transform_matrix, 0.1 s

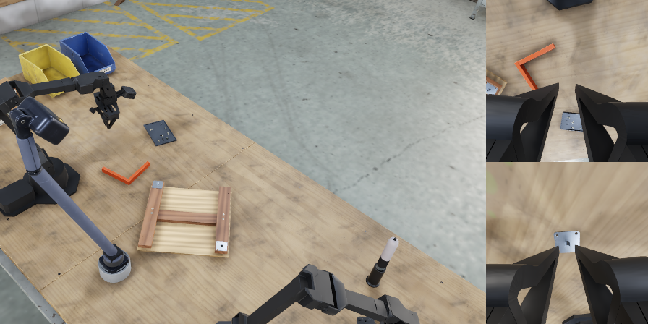R 341 -769 39, -11 17 -98, -83 -56 0, 20. L 307 419 187, 0 1 -100, 25 97 1, 21. Camera -453 -778 1339, 59 43 -69, 66 -74 10
right matrix: 0.546 -0.831 -0.110 0.341 -0.813 -0.557 0.168 -0.769 -0.201 -0.002 -0.980 0.039; gripper: 0.020
left matrix: -0.968 0.251 0.002 0.307 0.251 0.968 0.005 0.419 0.000 0.006 -1.000 0.187; gripper: 0.021

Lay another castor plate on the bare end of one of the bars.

right matrix: 0.548 -0.829 -0.115 0.339 -0.812 -0.560 0.167 -0.768 -0.203 0.002 -0.979 0.032
left matrix: -0.968 0.252 0.002 0.307 0.252 0.968 0.005 0.419 -0.001 0.005 -1.000 0.187; gripper: 0.020
